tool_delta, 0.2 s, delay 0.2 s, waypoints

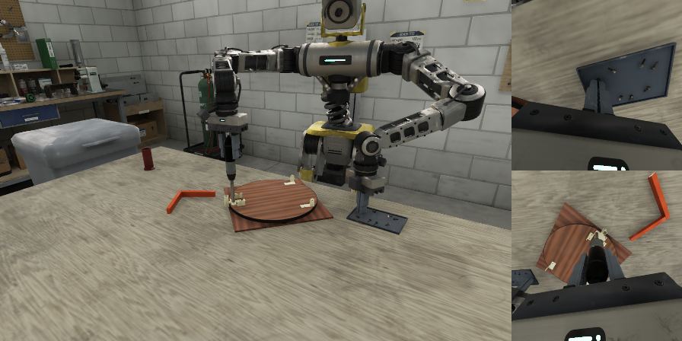R -89 290 868, 0 100 -1, -87 1 49, 31. L 306 466 818, 1 100 -1, 42 -1 -91, 2. Base. Camera 481, -1 37 93, 100 4 0

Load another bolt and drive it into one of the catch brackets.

R500500499498501500490 L500501502500500500498 B500500500
